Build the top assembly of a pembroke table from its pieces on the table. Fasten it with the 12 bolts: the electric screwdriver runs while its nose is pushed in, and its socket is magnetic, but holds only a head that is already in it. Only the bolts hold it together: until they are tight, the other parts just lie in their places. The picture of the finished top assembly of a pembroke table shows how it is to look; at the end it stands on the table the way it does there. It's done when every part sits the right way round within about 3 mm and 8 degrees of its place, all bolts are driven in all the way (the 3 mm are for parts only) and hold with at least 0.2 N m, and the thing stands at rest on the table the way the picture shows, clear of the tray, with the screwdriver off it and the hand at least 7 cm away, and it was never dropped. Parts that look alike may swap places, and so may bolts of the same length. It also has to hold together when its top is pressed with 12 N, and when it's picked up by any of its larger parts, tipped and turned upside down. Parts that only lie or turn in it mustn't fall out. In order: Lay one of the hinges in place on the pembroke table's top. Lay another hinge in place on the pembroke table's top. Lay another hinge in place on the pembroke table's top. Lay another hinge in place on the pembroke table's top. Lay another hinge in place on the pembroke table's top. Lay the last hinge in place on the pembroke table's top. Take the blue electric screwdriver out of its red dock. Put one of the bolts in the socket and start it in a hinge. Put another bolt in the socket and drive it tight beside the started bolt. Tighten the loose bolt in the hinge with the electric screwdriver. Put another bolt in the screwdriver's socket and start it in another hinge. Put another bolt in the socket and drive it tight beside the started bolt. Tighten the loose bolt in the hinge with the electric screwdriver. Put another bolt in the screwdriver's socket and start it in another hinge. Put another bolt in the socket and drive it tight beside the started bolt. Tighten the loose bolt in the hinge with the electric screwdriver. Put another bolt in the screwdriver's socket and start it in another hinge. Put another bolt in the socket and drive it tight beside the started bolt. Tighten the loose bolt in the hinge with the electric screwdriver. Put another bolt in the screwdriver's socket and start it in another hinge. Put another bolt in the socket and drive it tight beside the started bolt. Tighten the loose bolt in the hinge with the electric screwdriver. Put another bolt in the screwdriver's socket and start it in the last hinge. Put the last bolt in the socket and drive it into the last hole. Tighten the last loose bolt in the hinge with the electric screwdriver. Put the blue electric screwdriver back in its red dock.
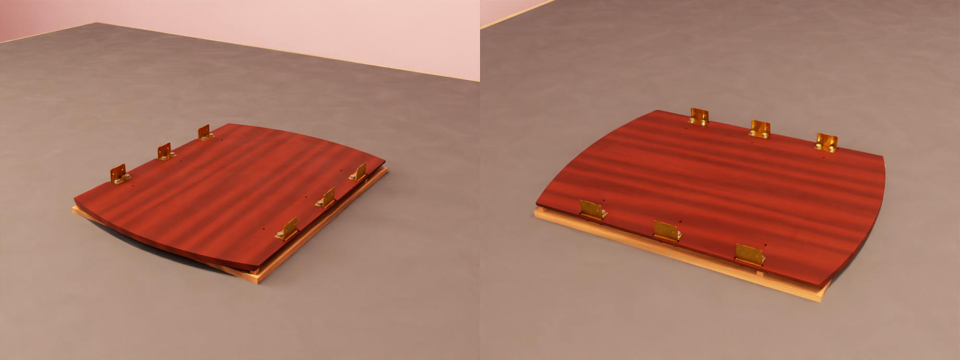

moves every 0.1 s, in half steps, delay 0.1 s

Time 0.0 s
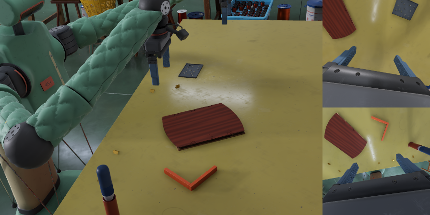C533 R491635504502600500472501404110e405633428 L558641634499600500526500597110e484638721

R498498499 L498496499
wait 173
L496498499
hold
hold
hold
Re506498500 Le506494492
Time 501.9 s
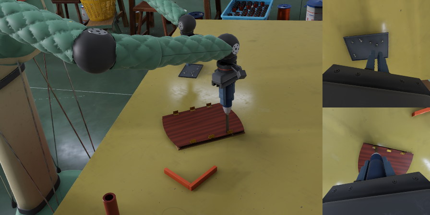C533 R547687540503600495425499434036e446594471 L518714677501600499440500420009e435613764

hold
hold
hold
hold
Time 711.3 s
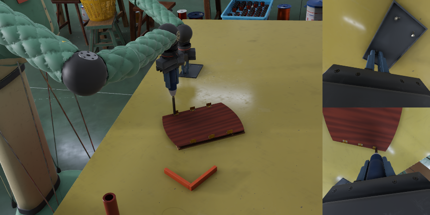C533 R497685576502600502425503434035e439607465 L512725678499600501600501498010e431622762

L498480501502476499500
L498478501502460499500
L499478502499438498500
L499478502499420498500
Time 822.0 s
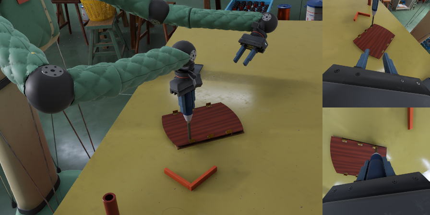C533 R509686530503600496424500434035e421604444 L566677599437554443433501574040e481637674

hold
R498508499
hold
hold
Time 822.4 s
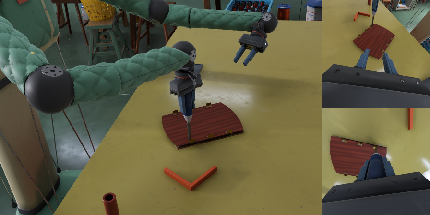C533 R510686530503600496425500434035e421604444 L566676599437554443433501574040e481637674

R496508499
hold
R496508499
hold
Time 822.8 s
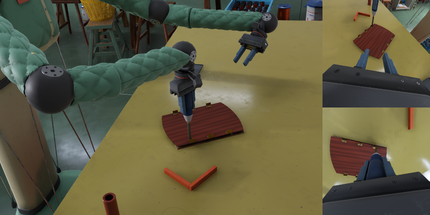C533 R509686530503600496425500434035e421605444 L566677599437554443433501574040e481637674

hold
hold
hold
hold
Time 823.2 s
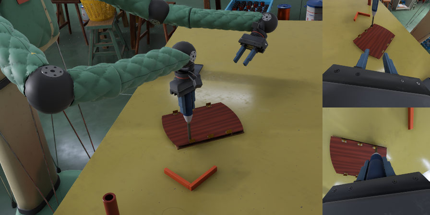C533 R509686530503600496425500434035e421605444 L566677599437554443433501574040e481637674

hold
hold
hold
hold
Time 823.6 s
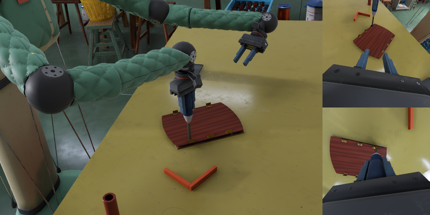C533 R509687530503600496425500434035e421605444 L566677599437554443433501574040e481637674

hold
hold
hold
hold
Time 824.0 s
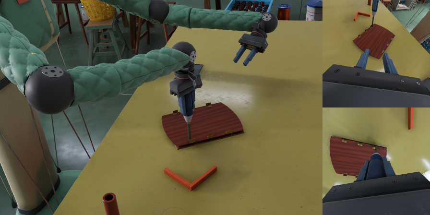C533 R509687530504600496425500434035e421605444 L566676599437554443433501574040e481637674

hold
hold
hold
hold
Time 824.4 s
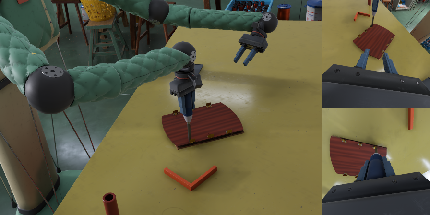C533 R509687530504600496425500434036e421605444 L566676599437554443433501574040e481637674

hold
hold
hold
hold
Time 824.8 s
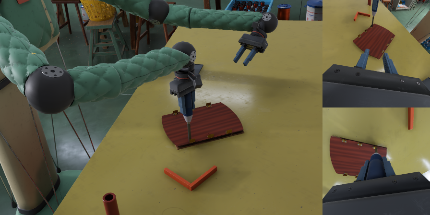C533 R509687530504600496425500434036e421605444 L566676599437554443433501574040e481637674

R497500503498500499500
R495496505496500499500
R494496514489500497500
R490500524481500493500
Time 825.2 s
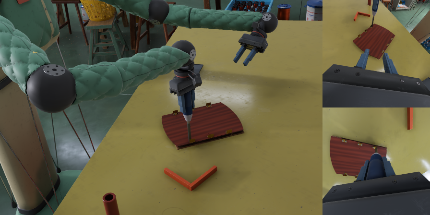C533 R509686531504600493425498434036e422604445 L566677599437554443433501574040e481637674

R488502530475500492500
R490504530478500494500
R489506528478500494500
R489506526479500493500
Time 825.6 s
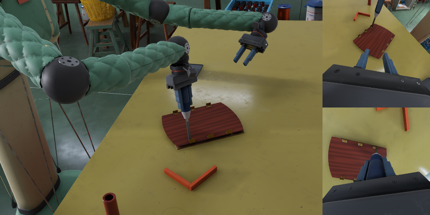C533 R508686538509596475424490435035e429603451 L567677599437554443433501574040e481637674

R488506524482500495500
R489504522484500496500
R492500515
R493494506
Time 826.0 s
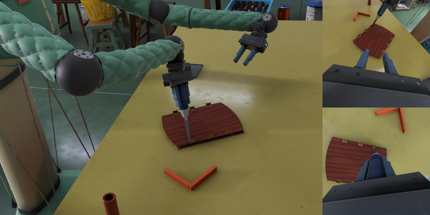C533 R506688543514591461424484437035e436603459 L567677599437554443433501574040e481637674

R496488495507500502500 L496496499
R502482485514500504500
R508478477522500504500
R513480472526500505500
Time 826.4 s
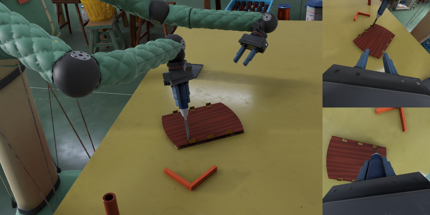C533 R506686541511594468424487436035e435602457 L567677599437554443433501574040e481637675

R516484469527500507500
R521488469527500507500
R521492469525500508500
R515494473522500506500
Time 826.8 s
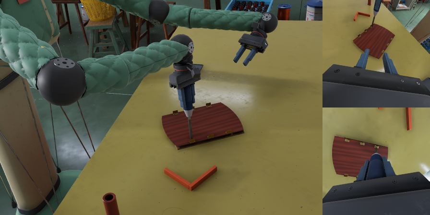C533 R511684535506599487425496434035e427602449 L567677599437554443433501574040e481637675

R509496481513500503500
R504496491504500501500
hold
hold
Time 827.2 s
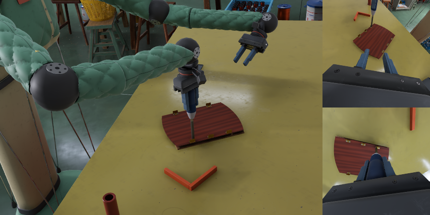C533 R513684532504600495425499434035e424604446 L566677599437554443433501574040e481637675

hold
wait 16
R498496499
R497498497
R497500497
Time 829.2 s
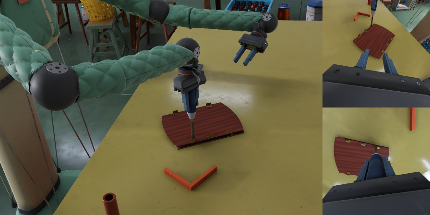C533 R513684532504600495425499434035e424604446 L567677599437554443433501574040e481637675

R498500499
R498502501
R496504501
R496506501
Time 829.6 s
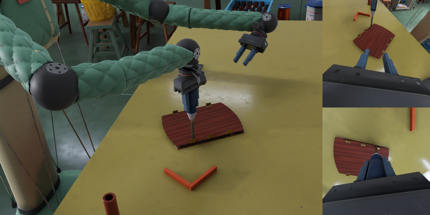C533 R513685531504600495425499434035e424604446 L566676599437554443433501574040e481637675

R498508499
R498508499
R498508499
R496508499
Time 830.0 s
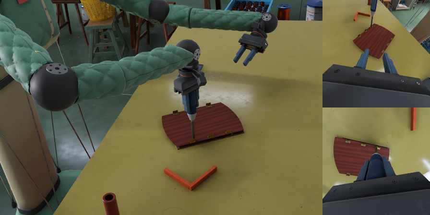C533 R513686531504600495425500434035e424604446 L566677599437554443433501574040e481637674

R496508501
hold
R496506499
R496506499
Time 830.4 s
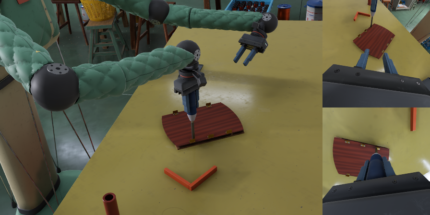C533 R513686531504600495425499434035e424604447 L567677599437554443433501574040e481637674

R496508501
hold
hold
hold
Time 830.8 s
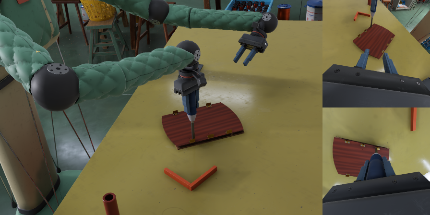C533 R513687531504600494425499434035e424605447 L566677599437554443433501574040e481637674

hold
hold
hold
hold
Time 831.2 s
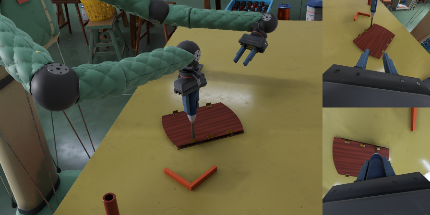C533 R513687531504600494425499434035e424605447 L566677599437554443433501574040e481637674

hold
hold
hold
hold
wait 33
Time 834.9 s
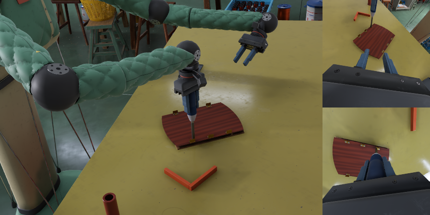C533 R513687531504600494425499434035e424605447 L566677599437554443433501574040e481637674

hold
hold
hold
hold
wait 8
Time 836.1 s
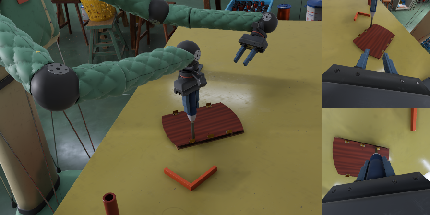C533 R513687531504600494425499434035e424605447 L566677599437554443433501574040e481637674

hold
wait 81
R494502502499500498500
R495498504
R494496510493500498500
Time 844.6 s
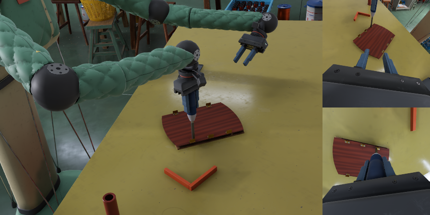C533 R513686532504600494425499434035e424605447 L566677599437554443433501574040e481637674

R491498521484500494500
R490502530477500492500
R490504530478500494500
R490506530478500494500
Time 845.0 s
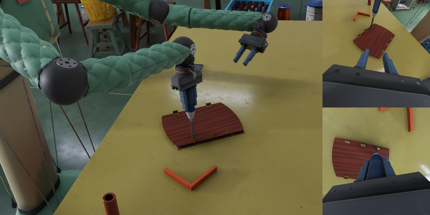C533 R512686536508598480424493435035e428603451 L566677599437554443433501574040e481637675

R487508528479500493500
R488506524481500493500
R489506522484500494500
R492502517491500496500
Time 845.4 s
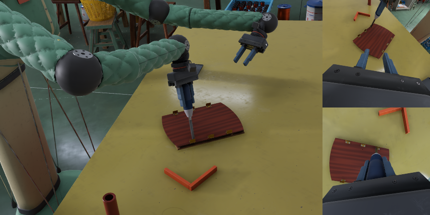C533 R510687542513592464424486437035e436602459 L567677599437554443433501574040e481637674

R493496510
R495490504502500501500
R494484502
R495474504
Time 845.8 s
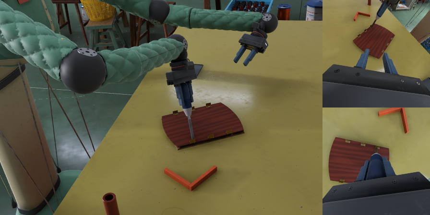C533 R509687544513591461424485437035e438602462 L567677599437554443433501574040e481637675

R495462504 L496496499
R489454497
R481448484502500499500
R471446464504502501500
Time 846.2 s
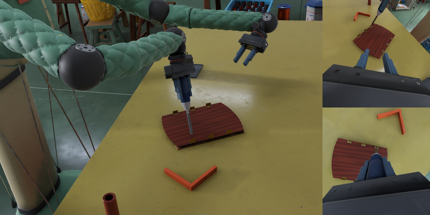C533 R508680544514591461424485437035e438599461 L567677599437554443433501574040e481637675

R462446444506504500500
R455452429508504500500
R451454420509504502500
R450456418509504502500
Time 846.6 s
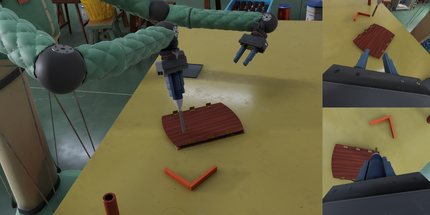C533 R500669532513593466422488438035e429593448 L566677599437554443433501574040e481637675

R450460416509506502500
R449462414509506502500
R447462415509504502500
R447464415509504502500
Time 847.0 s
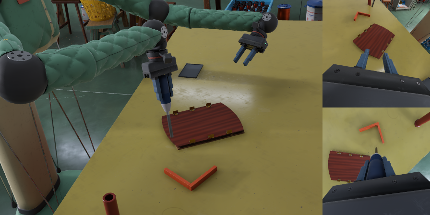C533 R490662513511595472420492440035e411588431 L566677599437554443433501574040e481637675

R447468415509506502500
R448470417507506502500
R448472417507504502500
R450474416509504502500
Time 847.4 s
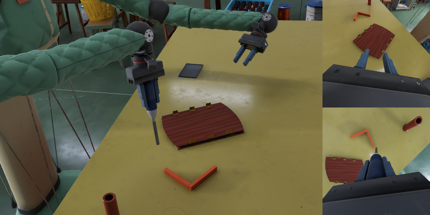C533 R478656495509597478418494443035e390584418 L566676598437554443433501574040e481637675

R448474417509506502500
R447476413509506502500e407480470
R446480411509506502500 Le513484472
R447482415509504502500
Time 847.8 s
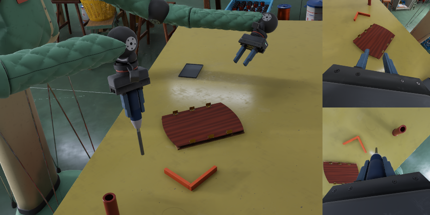C533 R467651476507599485416497445035e367580409 L566676598437554443433501574040e481636674

R446486417509504504500e417488484
R448484417509506504500
R447490413509506502500
R450494418507504502500
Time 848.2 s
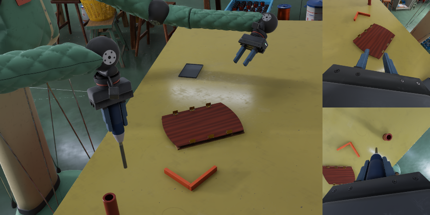C533 R456650457505600492414500449035e344577405 L566677598437554443433501574040e482638674

R454500424507504502500
R463506442507504502500e463492500
R471512456
R482516472502502501500
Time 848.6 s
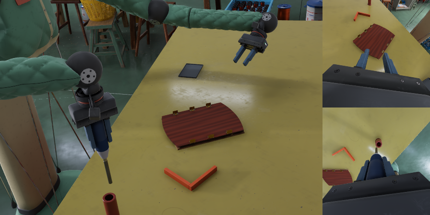C533 R448651442503600497413501451035e328574405 L566676598438554443433501574040e482637674

R491518490
R498524499
R498540501
R496556501
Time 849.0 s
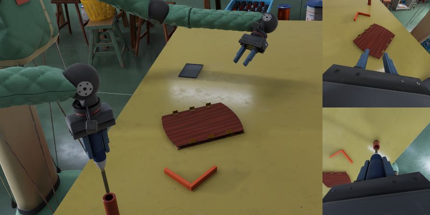C533 R446657439502600498413501451035e325575405 L566677598437554443433501574040e482637674

R499566502
R499570502
R497570503
R497560503
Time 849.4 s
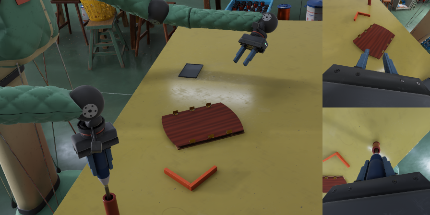C533 R446673439502600498413501452035e328578405 L566677598437554443433501574040e482637674

R497550505
R499532502e529510500
R497518503
R499504502
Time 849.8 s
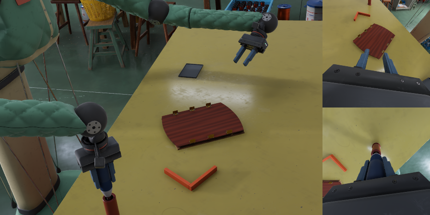C533 R446684439502600498413501451035e331581405 L566677598437554443433501574040e482637674

hold
hold
hold
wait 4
R499498504
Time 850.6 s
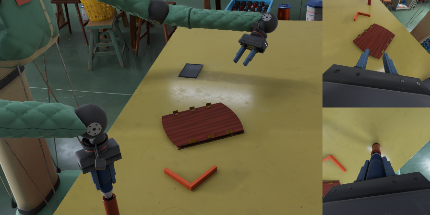C533 R446685439502600498413501451035e332581405 L566677598437554443433501574040e482637674

R499500504
R499502504
R499502502
R499504502
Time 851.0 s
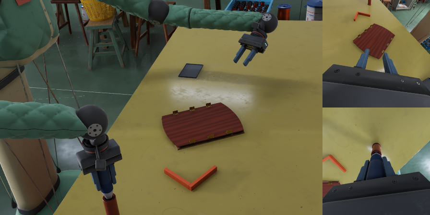C533 R446686439502600498413501451035e333582405 L566677598437554443433501574040e482637674

R498504501
R498504501
R499504502
R499504502
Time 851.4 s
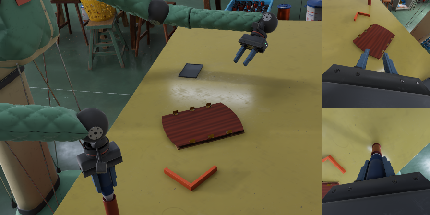C533 R446688439502600498413501451035e333582405 L566677598437554443433501574040e482637674

R499494502 L497496503
hold
hold
hold
hold
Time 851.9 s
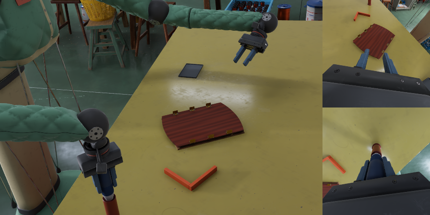C533 R446688439502600498413501451035e333582405 L566676598437554443433501574040e482638674

hold
hold
hold
R497496503500500500526
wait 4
